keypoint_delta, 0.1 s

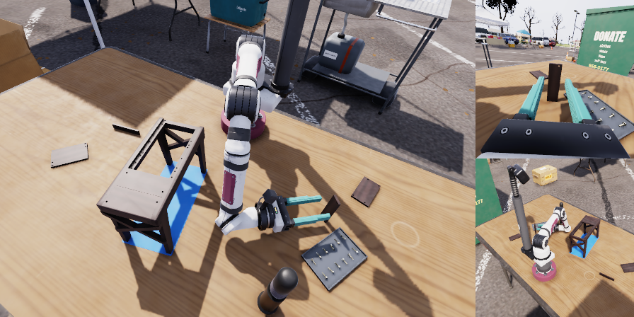R 255 548 312, 98 0 18, 18 0 -98, 43. Camera 619, 5 76 65, 100 -7 0

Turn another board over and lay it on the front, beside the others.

R507500500499500503500500503
